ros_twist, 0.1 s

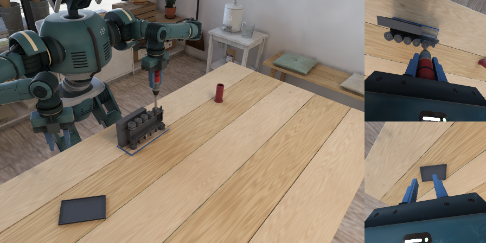R 398 -329 229, 0 0 -100, 50 86 0, 36. L 365 116 259, -3 0 -100, -5 100 0, 31. Base. Camera 1121 -616 850, -51 62 -60, 75 66 4

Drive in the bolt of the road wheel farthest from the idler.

right_twist: {linear: {x: 0.000, y: 0.000, z: 0.000}, angular: {x: 0.00, y: 0.00, z: 0.00}}
right_gripper: {position: 0.036}
left_twist: {linear: {x: 0.000, y: 0.000, z: 0.000}, angular: {x: 0.00, y: 0.00, z: 0.00}}
left_gripper: {position: 0.000}
cmd_vel: {linear: {x: 0.000, y: 0.000}, angular: {z: 0.00}}
